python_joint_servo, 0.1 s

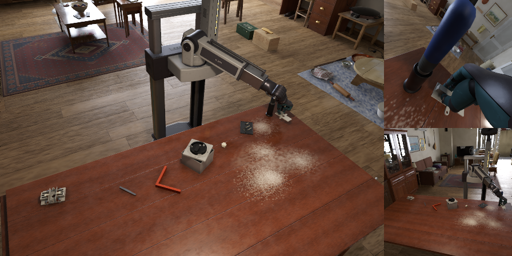R joints -29 76 111 38 -66 -82, 521 388 830, 0 0 -100, -13 99 0, 8, tips 15 37 121, 24 59 122, 6 60 122, -8 29 64, -17 31 56. Torso joints 678. Base. Camera 1474 -828 1919, -65 38 -66, 48 88 3
arm.servo_j([-0.504, 1.320, 0.111, 0.663, -1.151, -1.428])
arm.gripper.move(0.008)
arm.move_thumb(0.015, 0.037, 0.121)
arm.move_index(0.024, 0.059, 0.122)
arm.move_middle(0.006, 0.060, 0.122)
arm.move_ring(-0.008, 0.029, 0.064)
arm.move_little(-0.017, 0.031, 0.056)
torso.move(0.678)
base.move(0.000, 0.000, 0.000)

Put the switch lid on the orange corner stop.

arm.servo_j([-0.502, 1.321, 0.110, 0.665, -1.152, -1.430])
arm.gripper.move(0.000)
arm.move_thumb(0.016, 0.049, 0.116)
arm.move_index(0.023, 0.053, 0.120)
arm.move_middle(0.005, 0.054, 0.120)
arm.move_ring(-0.008, 0.029, 0.062)
arm.move_little(-0.016, 0.031, 0.057)
base.move(0.000, -0.016, 0.000)
